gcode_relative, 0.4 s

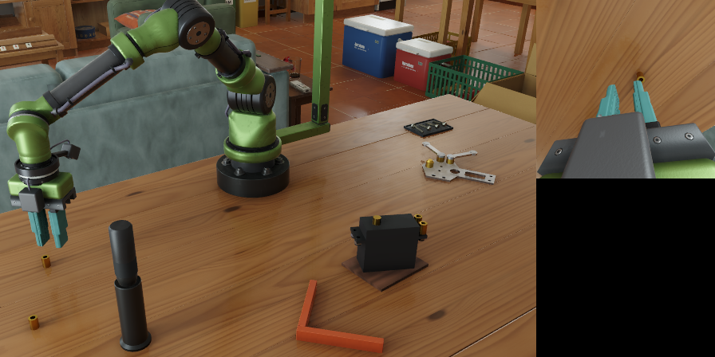R 102 -484 69, 0 0 -100, -68 -74 0, 24. Camera 1062 -653 647, -74 49 -46, 55 84 0

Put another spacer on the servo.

G91 G1 X-12.1 Y-18.3 Z-19.7 A0.0 B-0.3 C-2.1 S24.0
